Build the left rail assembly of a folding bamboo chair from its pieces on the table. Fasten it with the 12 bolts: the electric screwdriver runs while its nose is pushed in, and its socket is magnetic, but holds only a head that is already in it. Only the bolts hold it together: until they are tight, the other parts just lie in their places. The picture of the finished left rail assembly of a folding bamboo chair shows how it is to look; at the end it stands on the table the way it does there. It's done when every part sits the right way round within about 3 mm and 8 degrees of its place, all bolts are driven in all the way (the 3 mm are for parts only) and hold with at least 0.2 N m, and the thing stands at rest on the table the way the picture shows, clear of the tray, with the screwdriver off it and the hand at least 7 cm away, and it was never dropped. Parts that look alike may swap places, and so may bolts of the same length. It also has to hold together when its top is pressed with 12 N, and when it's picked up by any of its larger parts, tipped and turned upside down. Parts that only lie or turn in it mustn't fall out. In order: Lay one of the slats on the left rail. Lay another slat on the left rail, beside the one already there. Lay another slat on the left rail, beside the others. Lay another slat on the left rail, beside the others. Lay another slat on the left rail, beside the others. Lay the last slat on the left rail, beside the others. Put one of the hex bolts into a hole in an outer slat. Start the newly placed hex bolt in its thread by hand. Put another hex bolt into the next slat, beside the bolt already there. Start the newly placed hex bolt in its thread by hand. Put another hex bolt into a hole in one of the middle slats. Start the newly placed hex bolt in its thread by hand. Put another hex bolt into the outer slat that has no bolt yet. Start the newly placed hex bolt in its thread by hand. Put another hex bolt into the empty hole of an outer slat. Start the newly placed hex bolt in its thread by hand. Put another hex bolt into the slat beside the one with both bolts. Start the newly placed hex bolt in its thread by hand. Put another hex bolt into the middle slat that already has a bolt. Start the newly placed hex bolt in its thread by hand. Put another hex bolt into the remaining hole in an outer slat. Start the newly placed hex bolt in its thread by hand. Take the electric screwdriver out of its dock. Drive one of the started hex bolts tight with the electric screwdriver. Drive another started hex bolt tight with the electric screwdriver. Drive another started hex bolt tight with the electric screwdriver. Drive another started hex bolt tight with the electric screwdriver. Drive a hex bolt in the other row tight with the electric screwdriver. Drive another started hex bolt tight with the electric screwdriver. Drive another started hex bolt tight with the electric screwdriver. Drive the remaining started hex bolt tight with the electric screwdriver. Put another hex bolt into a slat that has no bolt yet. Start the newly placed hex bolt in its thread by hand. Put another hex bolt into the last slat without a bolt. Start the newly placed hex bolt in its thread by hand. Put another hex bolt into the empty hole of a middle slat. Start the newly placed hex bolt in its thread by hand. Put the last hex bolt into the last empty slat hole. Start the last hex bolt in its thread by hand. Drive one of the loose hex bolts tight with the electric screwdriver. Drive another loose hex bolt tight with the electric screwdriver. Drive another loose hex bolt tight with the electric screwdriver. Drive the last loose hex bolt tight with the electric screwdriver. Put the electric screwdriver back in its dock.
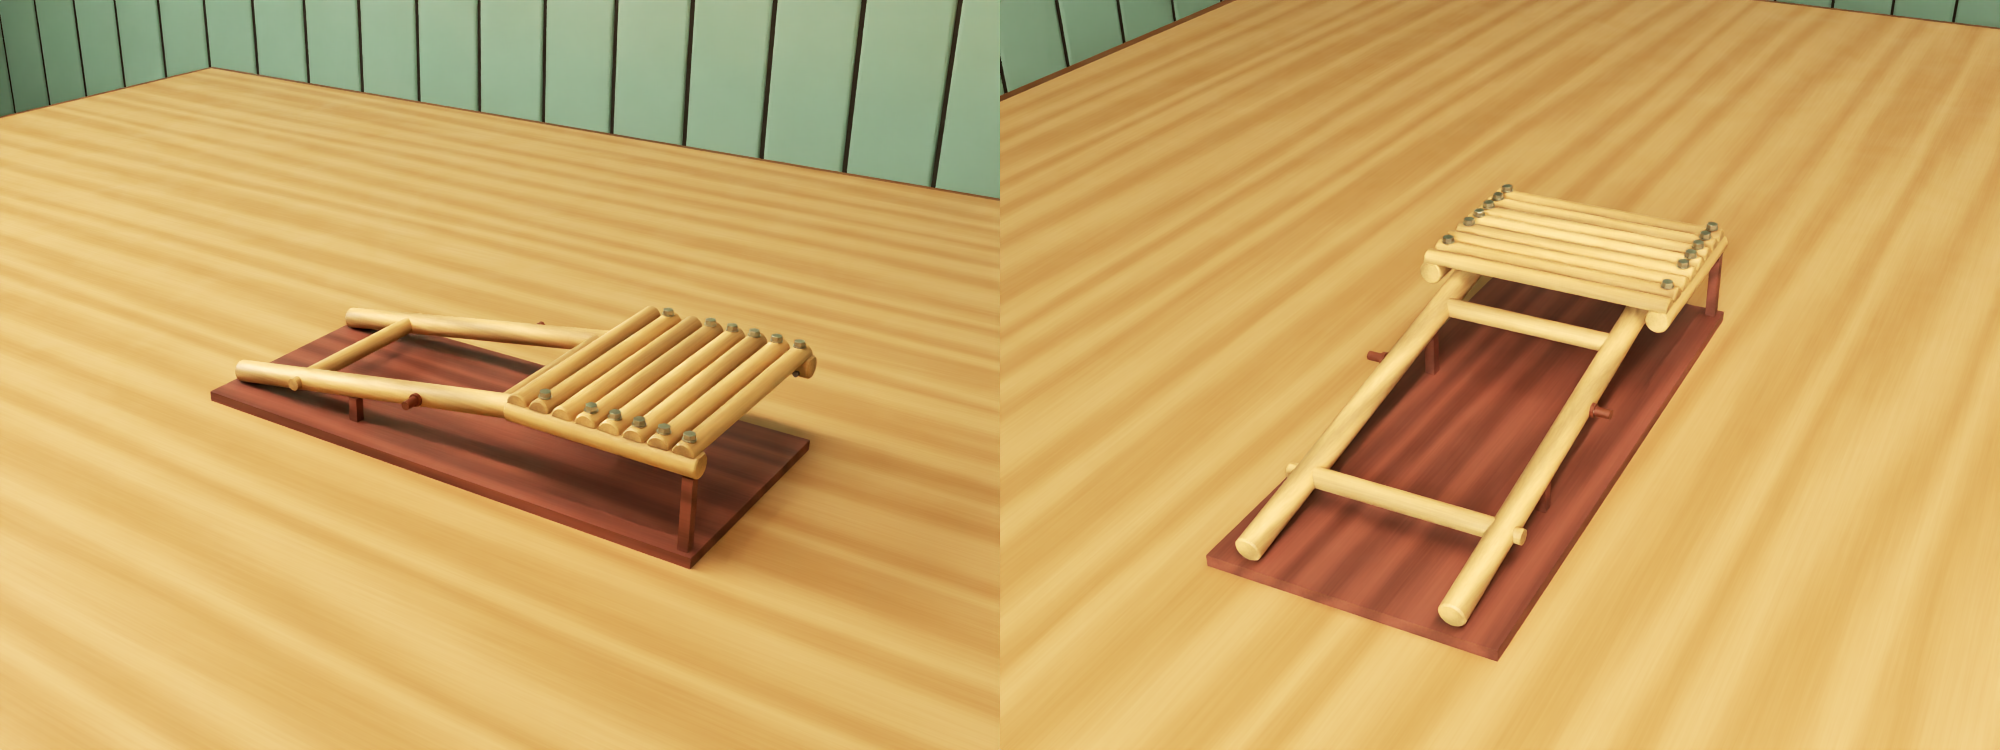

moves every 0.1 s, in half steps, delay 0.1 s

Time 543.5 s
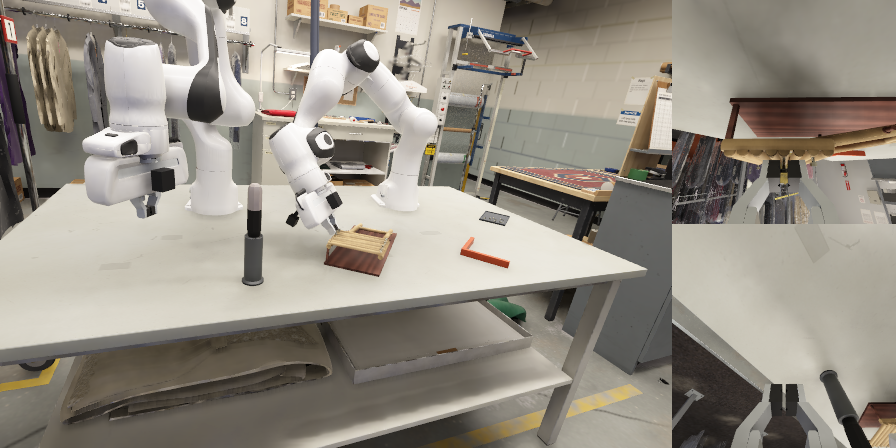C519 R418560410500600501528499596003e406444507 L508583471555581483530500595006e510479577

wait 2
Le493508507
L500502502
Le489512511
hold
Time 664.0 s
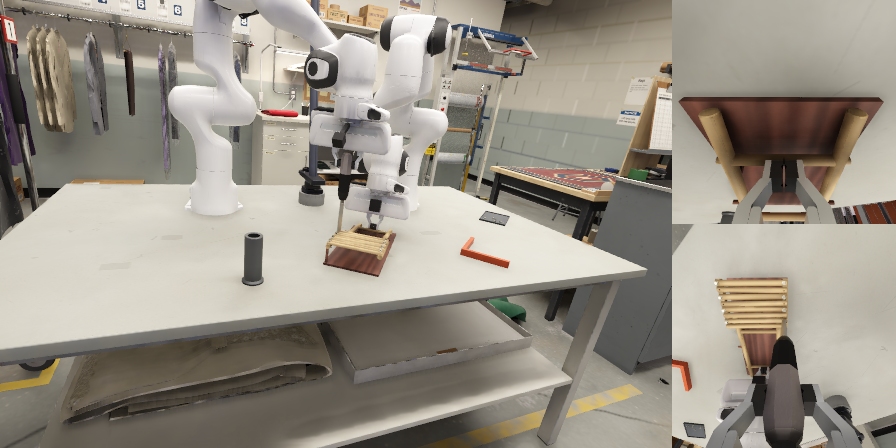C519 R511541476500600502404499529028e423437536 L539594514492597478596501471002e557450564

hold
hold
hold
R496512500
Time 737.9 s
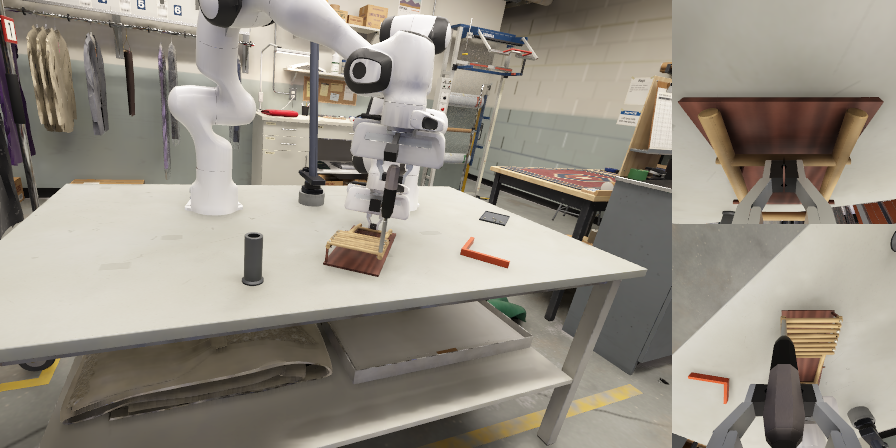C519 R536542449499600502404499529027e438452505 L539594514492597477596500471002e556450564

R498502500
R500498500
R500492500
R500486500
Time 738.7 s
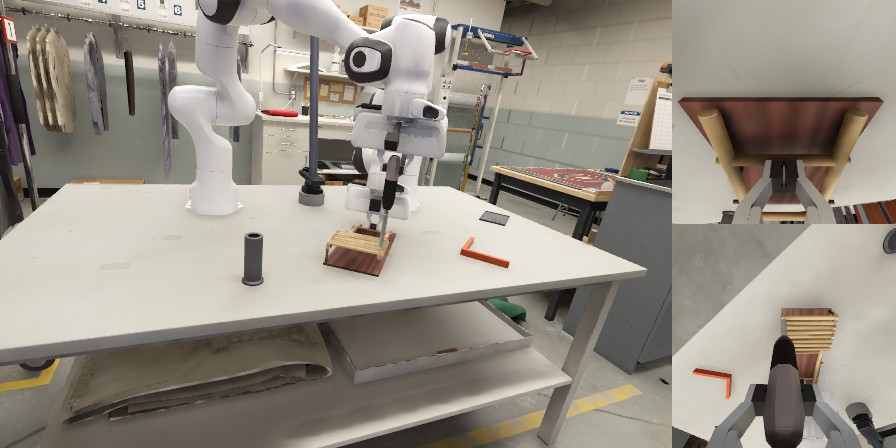C519 R535535449500600502404499529027e437451507 L539594514492597477596501471002e556450564

R489436493 L502504502
R477430493 L502496504
R459438490 L503484508
R441448484 L503470510
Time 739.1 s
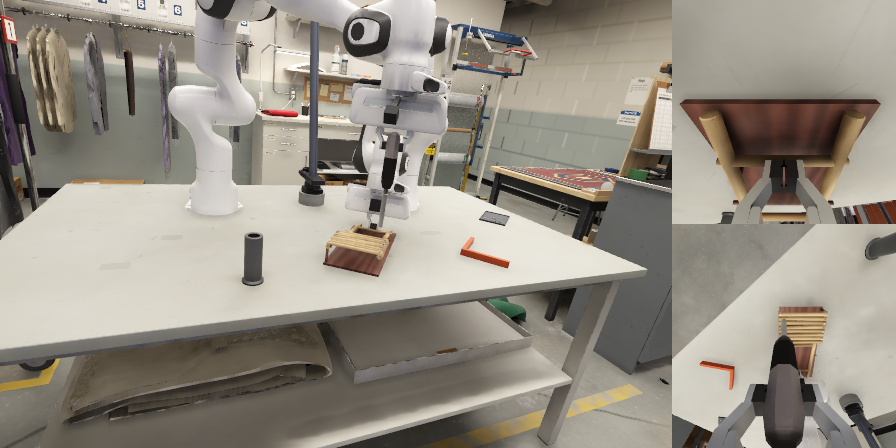C519 R533524448500600502404499529027e434448510 L539594514493597478596500471002e557450565

R424466478 L512466515502500500500
R412482472 L524464519504500498508
R405492470 L544468519506500497500
R399494469 L560474519510500497500
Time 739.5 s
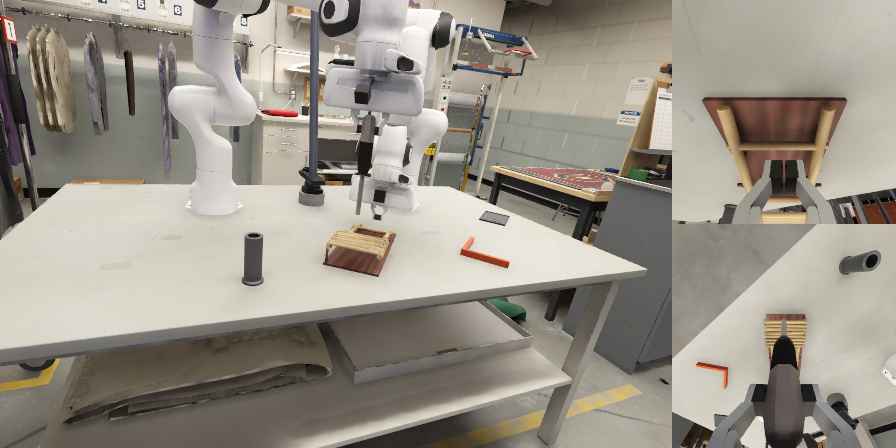C519 R516517442500600502404499529027e427442517 L542586518493598479596500471003e561444573

R403494471 L575482516513500495500
R410496474 L579488511515500496500
R418498477 L582492509517500496500
R414498473498500502500 L592496506517500496500
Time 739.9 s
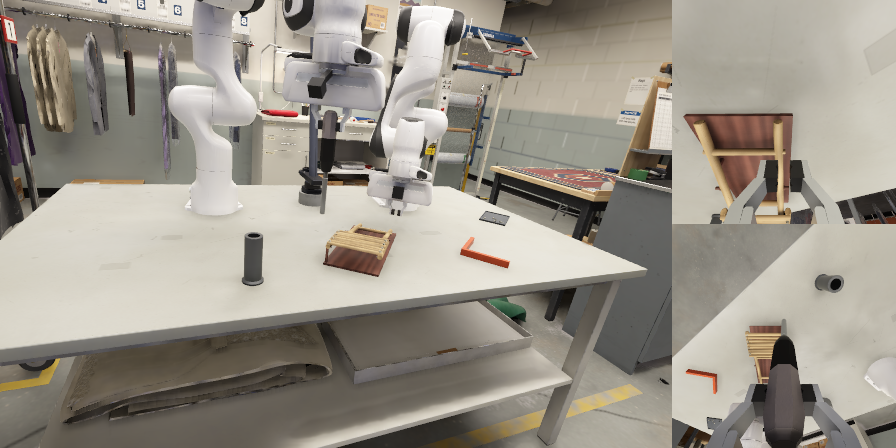C519 R497516436500600502404500529027e422439524 L558583521496599488596500471010e571440581

R409498470 L604496507519498494500
R403498467 L611494512521498492500
R401498469 L611492516519498492500
R397498469 L607496520519498494500
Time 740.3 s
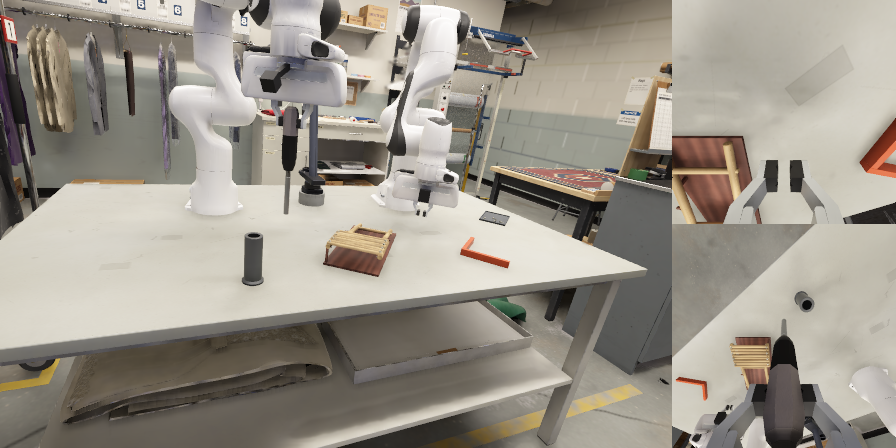C519 R480516430500600501404500529027e418437529 L576582523499600499596501471010e576438585

R397496465 L605498519521494494500
R399496465 L604496523521490492500
R403496467 L606494528521482492500
R403498469 L603496535521474494500
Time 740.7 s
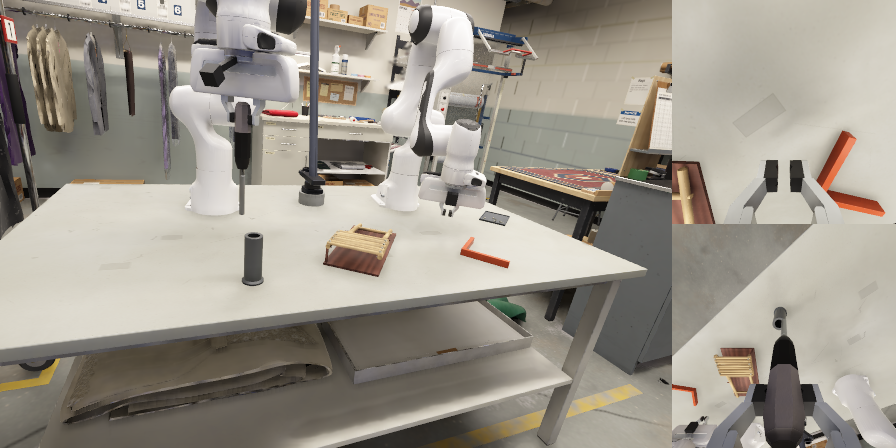C519 R456516422500600501404500529027e415437531 L601582529503599516597501475010e582438587

R399500471 L598496541521466496500
R397502469 L590496544521456496500
R401506469 L584496543518446498500
R412518472 L576496544514436500500
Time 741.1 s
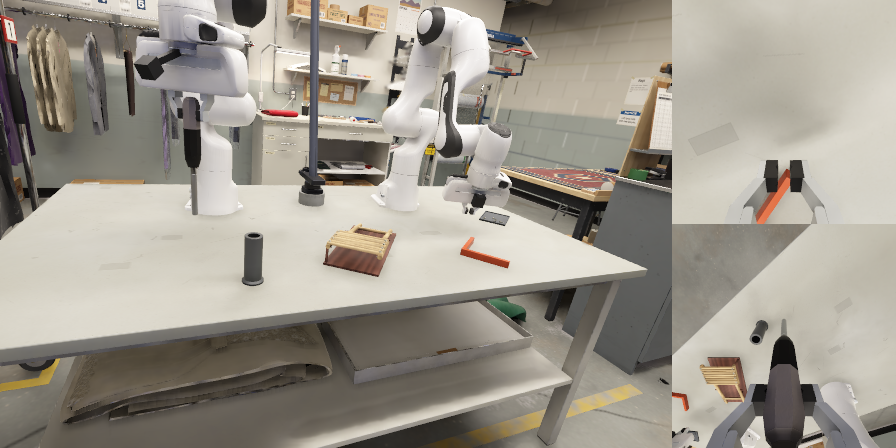C519 R438516416500600501404500529027e412437530 L618581537499596528600501498010e587439587

R424528476 L568496546510430501500
R442536482 L559496547506426501500
R457536487 L553496548504422502500
R475528493 L551498550504422502500
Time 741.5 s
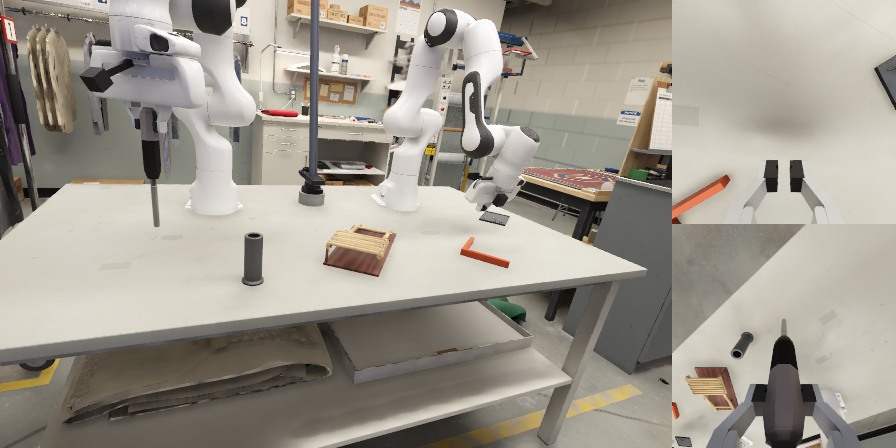C519 R422522411500600501404500529027e409437525 L633580547483593531589501546010e592440587

R482522496498500500500 L551498552504422502500
R492510499 L550498556502422500500
L550498556502422500500
L546498555500422500500
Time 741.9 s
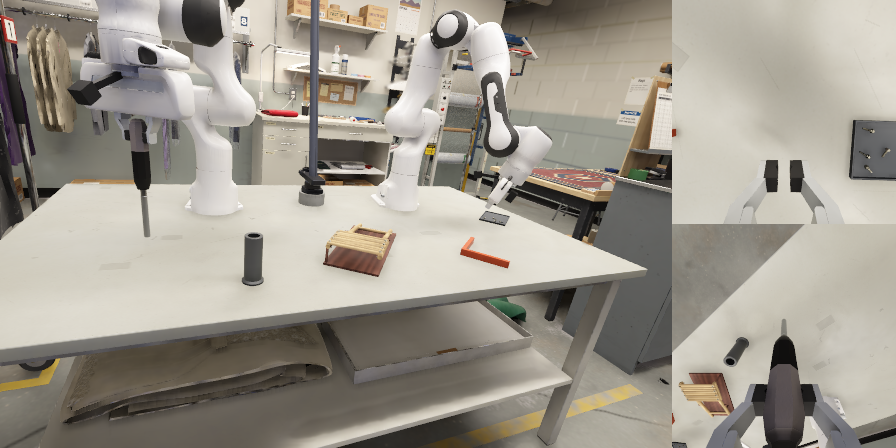C519 R418527410500600500404500529027e409438523 L643579558467593518549501587010e597440590

L544498555500422500500
L544498559500422500500
L543500563500422500500
L543500567500422500500
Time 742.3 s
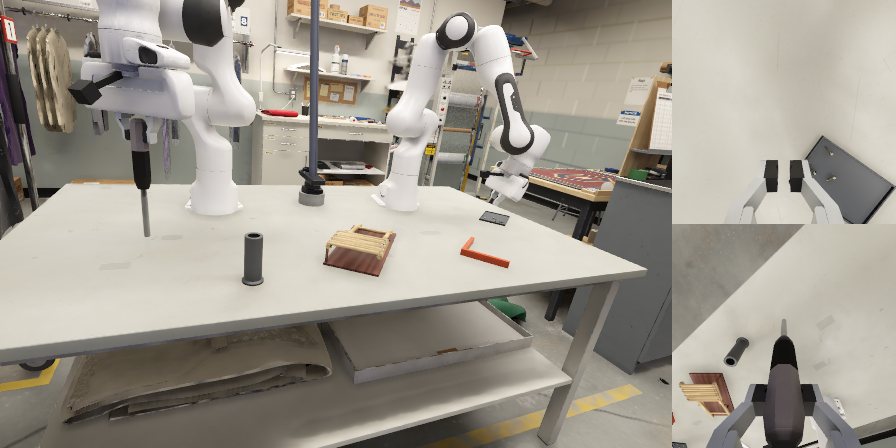C519 R418526410500600500404500529027e409438523 L654579571462592494486500599010e600440594

L543498569500422500500
L545498571500422500500
L545498571500422500500
L543498569500424500500
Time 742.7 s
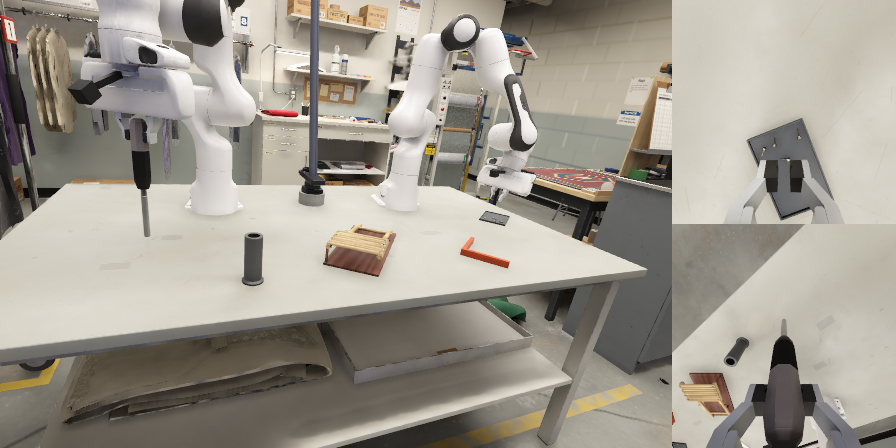C519 R418526410500600500404500529027e409438523 L662579586471592474434500575010e602440599

L538496562500428500500
L532500556502438500500
L529502547502450498500
L519502532500466498500
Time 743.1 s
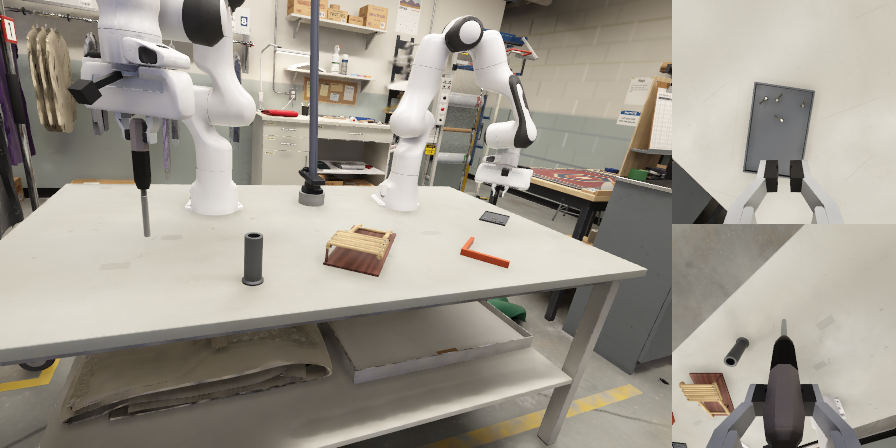C519 R418526410500600500404500529027e409438523 L670578599487592464406500534010e604440602

L512498521500478500500
L505498511500490500500
hold
hold
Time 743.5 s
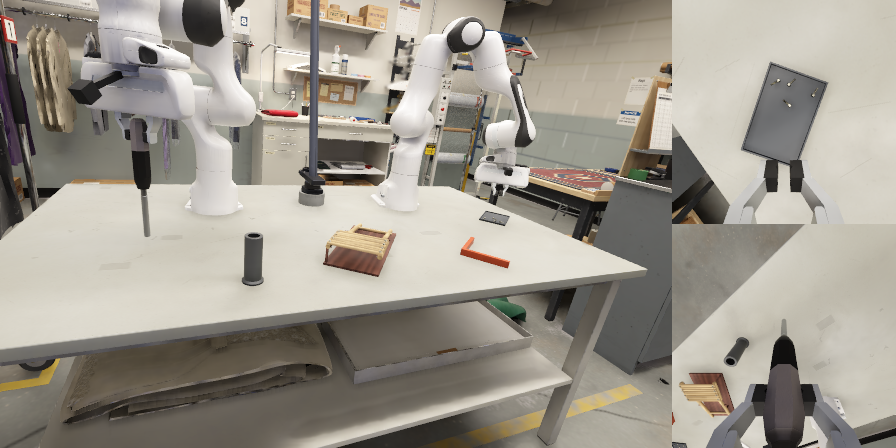C519 R418526410500600500404500529027e409438523 L672578603493592462402500520010e604440603

hold
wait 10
L500502500500498500512
L498504498498494502500
L497506494494488501500
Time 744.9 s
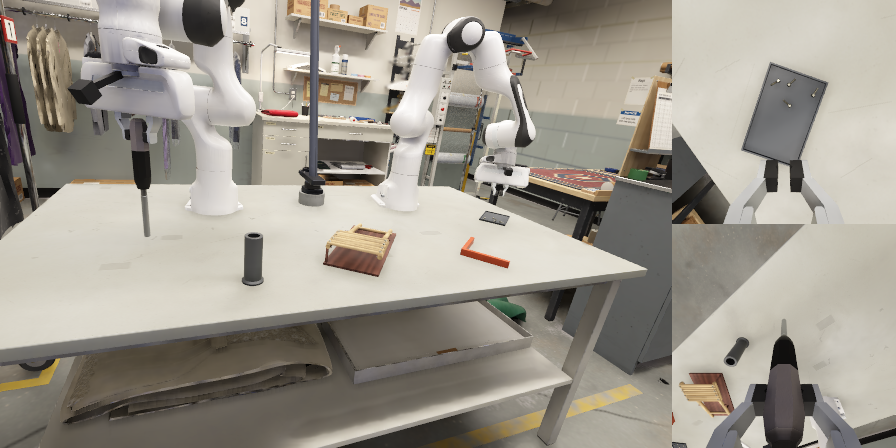C519 R418526410500600500404500529027e409438523 L672578603493592463402500520010e604440603

L495510487490478501500
L494516481484468502500
L491522475478456502500
L489526469472448499500
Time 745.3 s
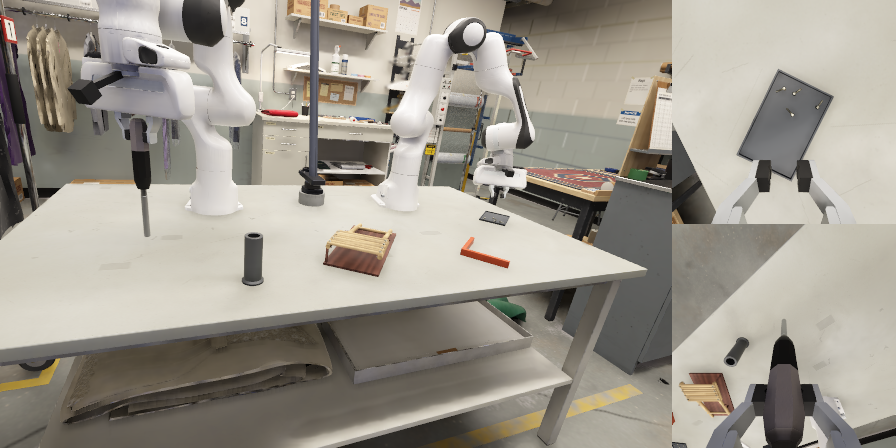C519 R418526410500600500404500529027e409438523 L671580600498589455400500505022e606441602

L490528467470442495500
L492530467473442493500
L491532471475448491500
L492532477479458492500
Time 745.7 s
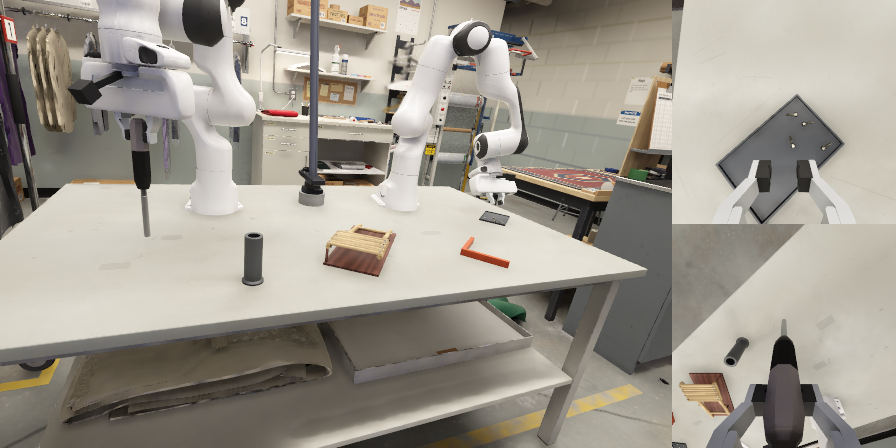C519 R418526410500600500404500529027e409438523 L669586593522579442406501465022e610443599

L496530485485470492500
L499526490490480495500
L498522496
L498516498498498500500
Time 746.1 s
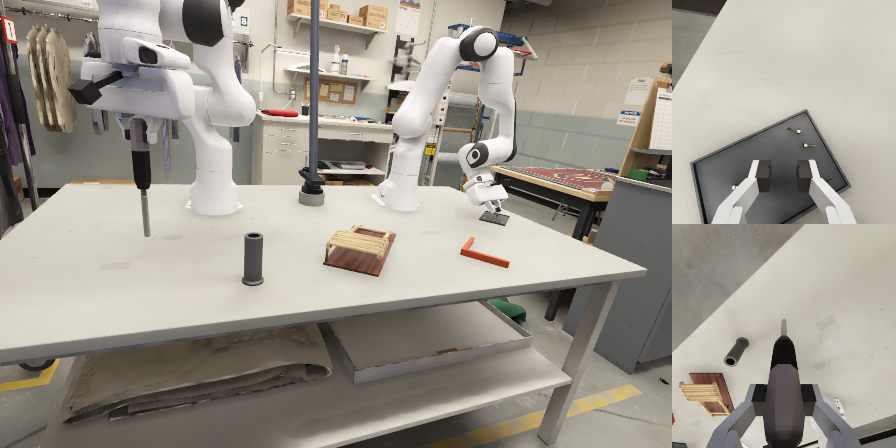C519 R418526410500600500404500529027e409438523 L669592590540571442418500443022e617447596

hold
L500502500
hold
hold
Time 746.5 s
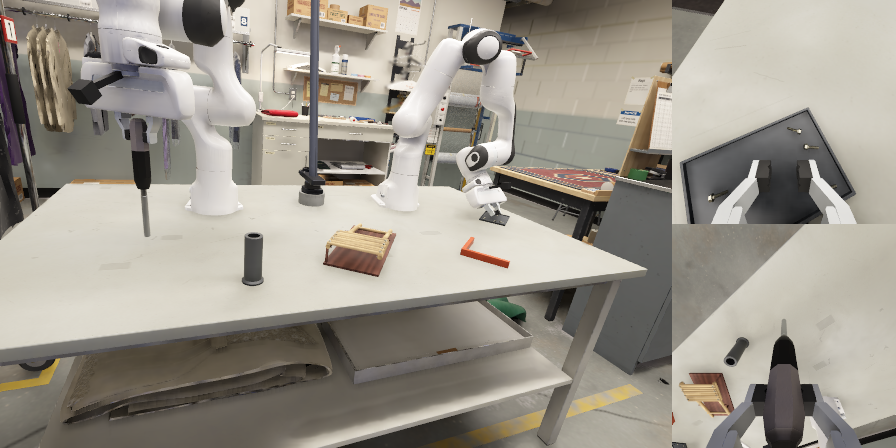C519 R418526410500600500404500529027e409438523 L668595590541570442418500443022e619449594

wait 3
L500500500500500500497
L500498500500500500508
L500494500500500500497
L500488502502502500500
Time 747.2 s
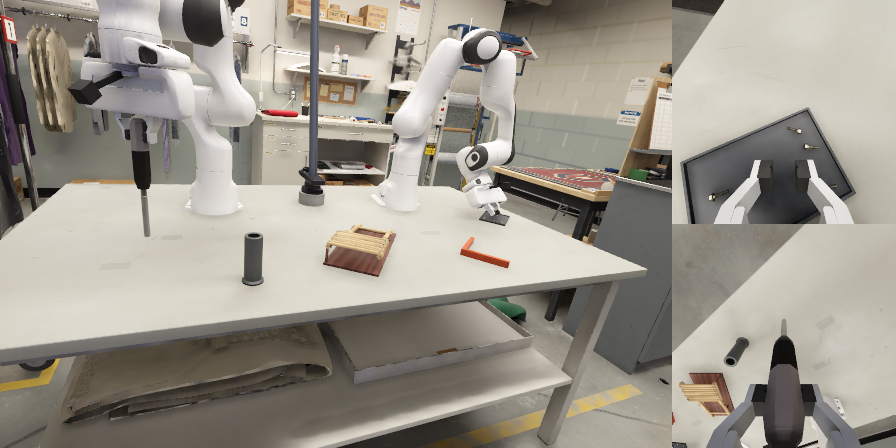C519 R418526410500600500404500529027e409438523 L668594590541570442418500443020e619449595

L502484504502506500500
L503478508506516503497
L504470515511526507500
L508466521519538508497
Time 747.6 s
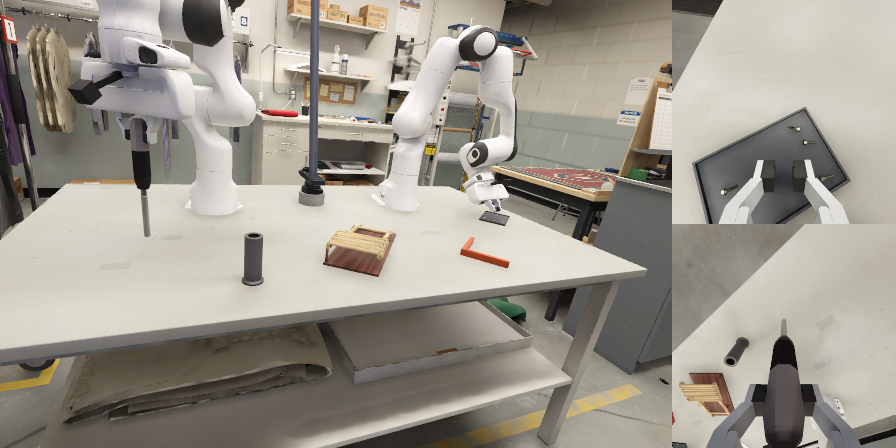C519 R418526410500600500404500529027e409438523 L669590591535572441414500450015e616446596

L509464529525552509500
L510466533529560507500
L514468538532562505500
L514474534530558503500
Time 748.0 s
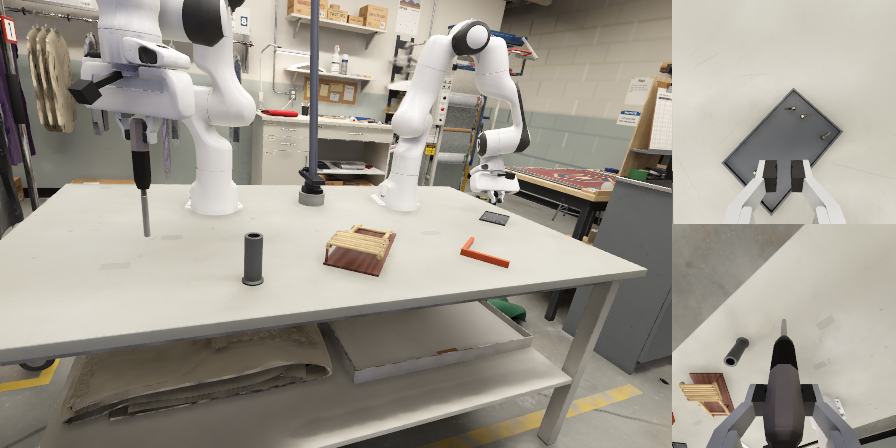C519 R418526410500600500404500529027e409438523 L670584596512582445402501479012e609442600

L513476528526548499500
L510482519518536498503
L507488513512524497500
L501496508508512499500
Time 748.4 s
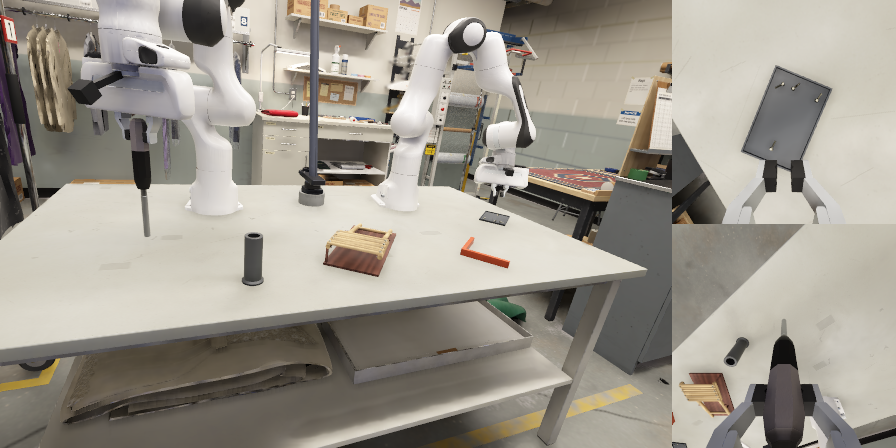C519 R418526410500600500404500529027e409438523 L672579602493591460401500517012e605441602

L502498504504504498497
hold
hold
hold
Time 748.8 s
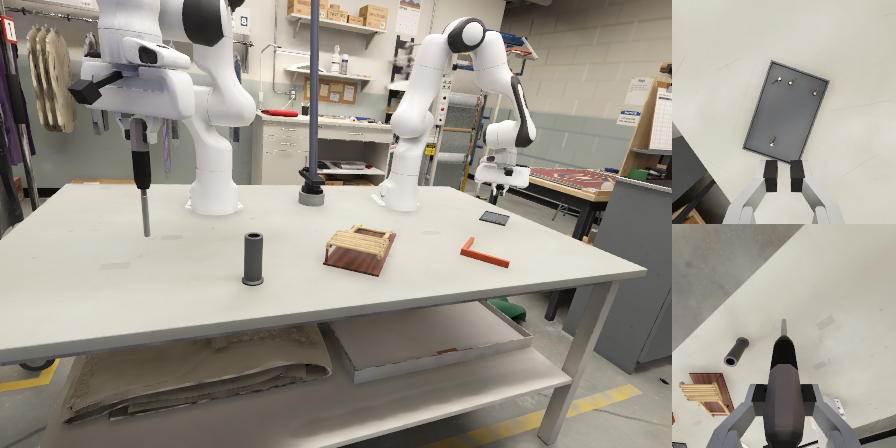C519 R418526410500600500404500529027e409438523 L673578603493593463402500520011e605441603

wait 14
L500500500498502502511
L502506500494506503500
L506512501487512505500
L510522501475520507500
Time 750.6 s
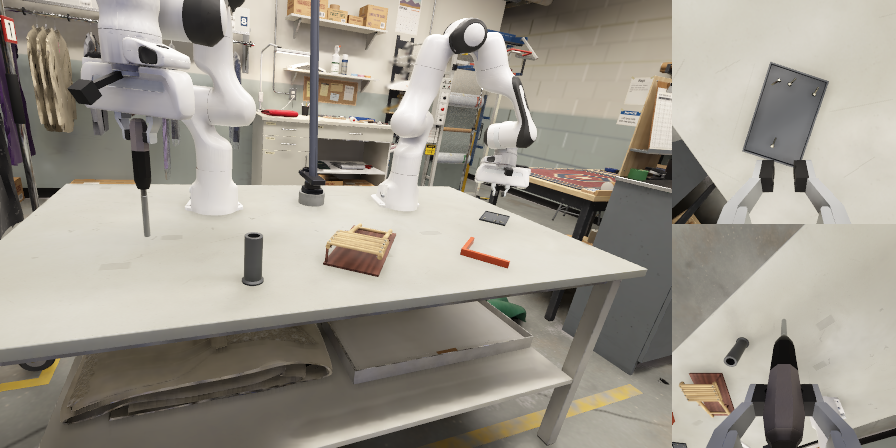C519 R418526410500600500404500529027e409438523 L673579603490591460403500523022e606441602

L514532503467528510500
L516542504462532514500
L516546502464532516500
L512546503472524515500
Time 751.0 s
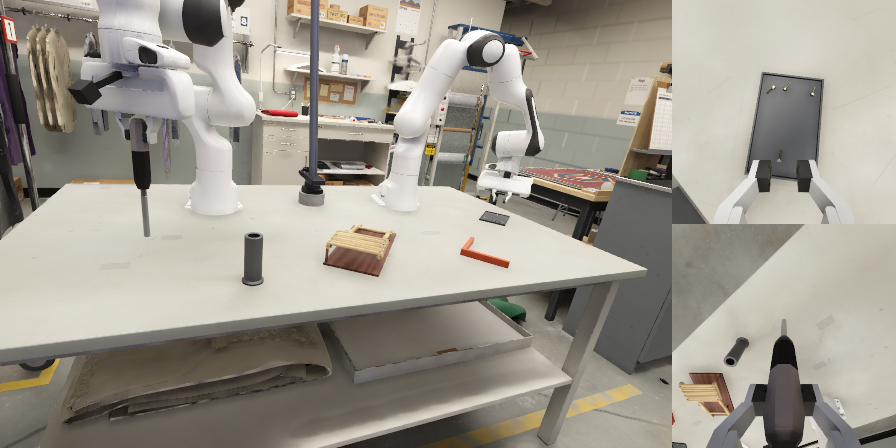C519 R418526410500600500404500529027e409438523 L676586604474579444410500543022e621449599

L506542503481514510500
L502532502489506505500
L500520502
L500508500
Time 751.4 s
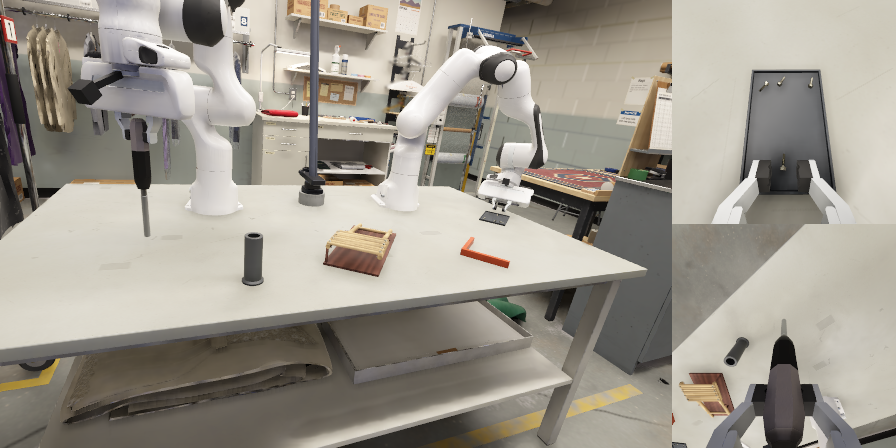C519 R418526410500600500404500529027e409438523 L677594604463570439414500552022e634461599

hold
hold
L500500500
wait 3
L500502500500502500489
L502504498
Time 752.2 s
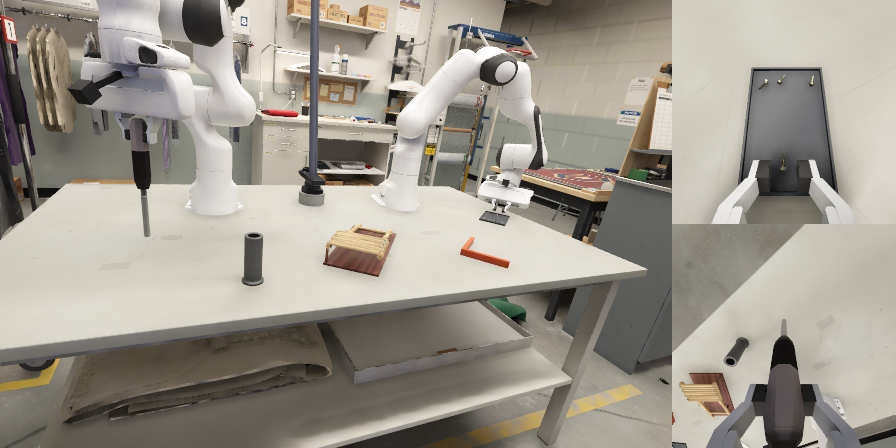C519 R418526410500600500404500529027e409438523 L677594604464570439414501551022e635461599

L502506498500504500500
L500508498500506500500
L500508500500506500500
L498508500500506500500
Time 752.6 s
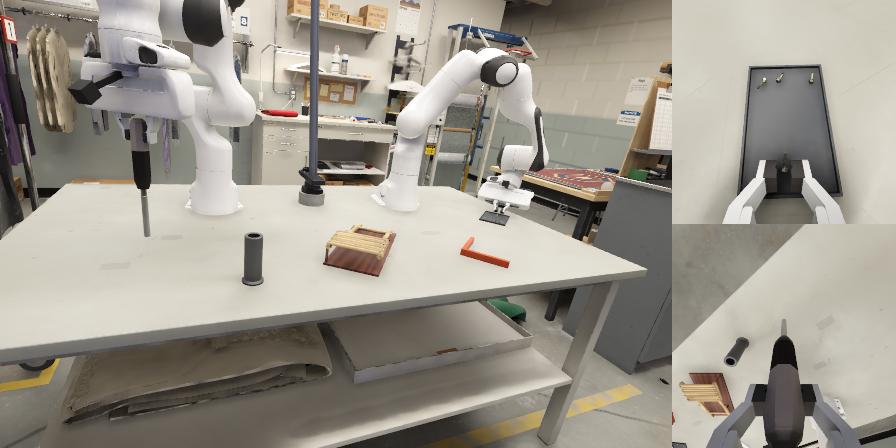C519 R418526410500600500404500529027e409438523 L677596604461570440416501554011e636463599

L498506502500506500500
L500504500500506500500
L502504500
hold
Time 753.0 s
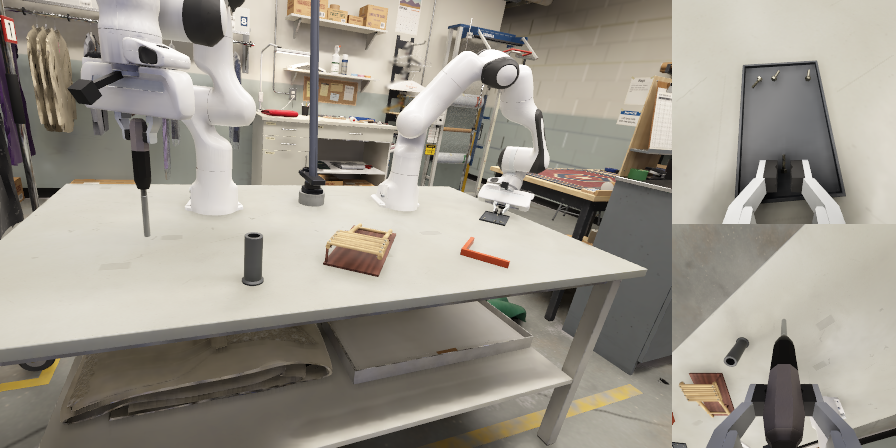C519 R418526410500600500404500529027e409438523 L677597604459570441418501557011e637464598

L500502500
L500502500
hold
L500502500
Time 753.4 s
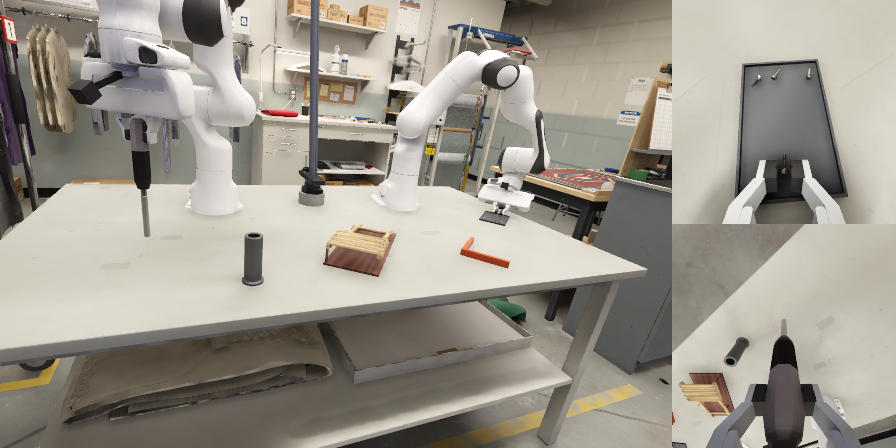C519 R418526410500600500404500529027e409438523 L677597604459570441418501558011e637464598

L502502500
hold
L500502500
L498504500
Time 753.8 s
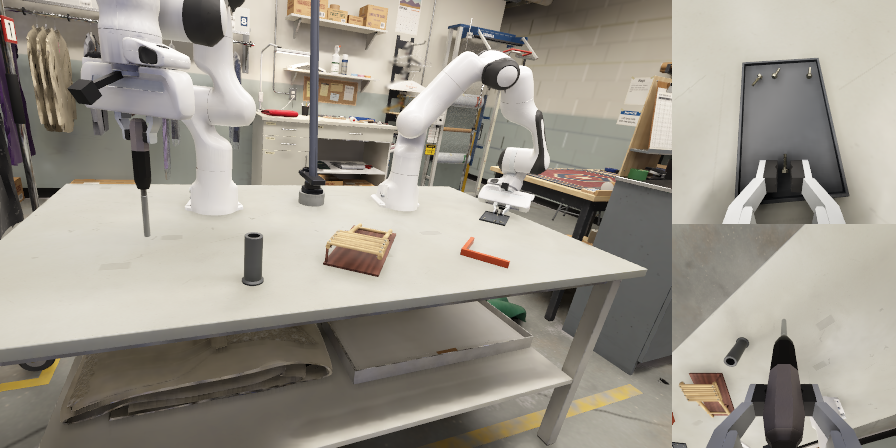C519 R418526410500600500404500529027e409438523 L677598604459570441418501558011e638465598

hold
L500500500
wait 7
L498500500500500500497
L498500500500500500497
L500500500500500500497
hold
hold
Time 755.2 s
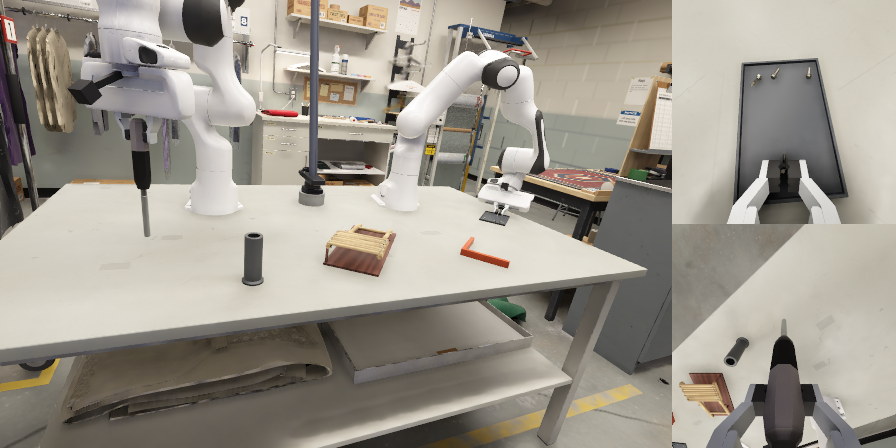C519 R418526410500600500404500529027e409438523 L677598604459570441418501558006e638464598

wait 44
L498496498
L498488498500502500500
L498476496
L500468486500508496500
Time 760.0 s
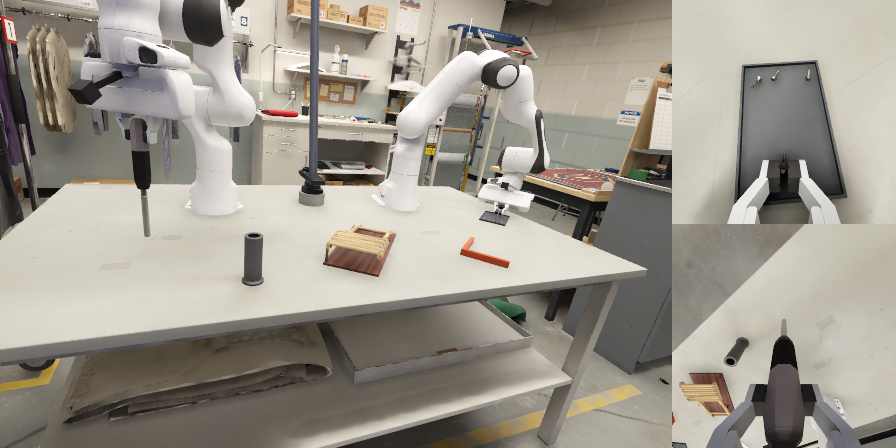C519 R418526410500600500404500529027e409438523 L677597604459570441418501558006e637464598

L501462470499516492500
L503466450495526487500
L503472434494534483500
L501482416490544481500
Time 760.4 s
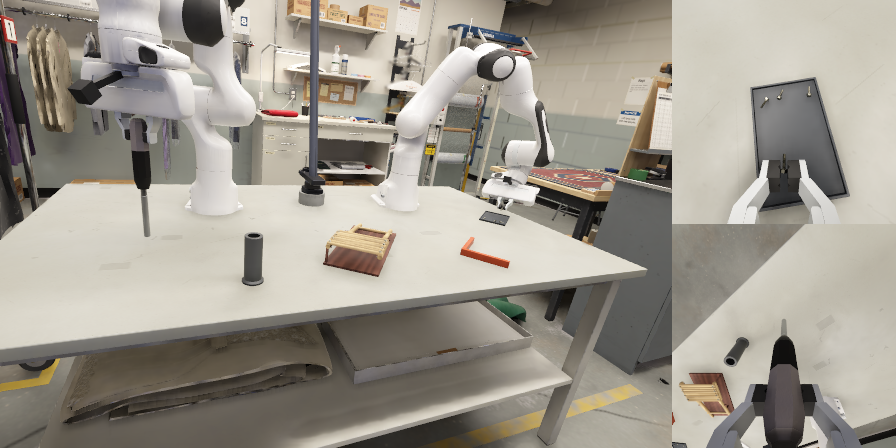C519 R418526410500600500404500529027e409438523 L677590599457571444423504564006e632458596

L501490401484550476500
L497498397480554478500
L497500397478556478500
L495500397478556480500
